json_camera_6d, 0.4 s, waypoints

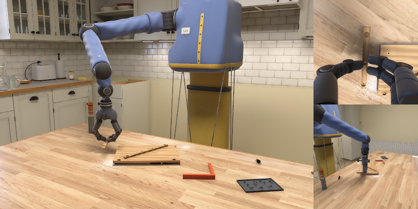R -254 187 1462, 0 98 19, 100 1 -6, 8, tips 0 -17 159, 15 13 160, -15 13 161. Base. Camera 523, 0 -98 -19
{"arm": {"position": [-0.254, 0.187, 1.462], "rotation": [0.062, -0.194, 0.979, 0.998, 0.007, -0.061], "gripper": 0.008, "thumb": [0.000, -0.017, 0.159], "index": [0.015, 0.013, 0.160], "middle": [-0.015, 0.013, 0.161]}, "base": [0.000, 0.000, 0.000]}

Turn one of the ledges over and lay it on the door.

{"arm": {"position": [-0.193, 0.193, 1.418], "rotation": [-0.002, -0.190, 0.982, 1.000, -0.002, 0.002], "gripper": 0.000, "thumb": [0.000, -0.013, 0.156], "index": [0.015, 0.010, 0.159], "middle": [-0.015, 0.009, 0.158]}, "base": [0.000, 0.000, 0.000]}
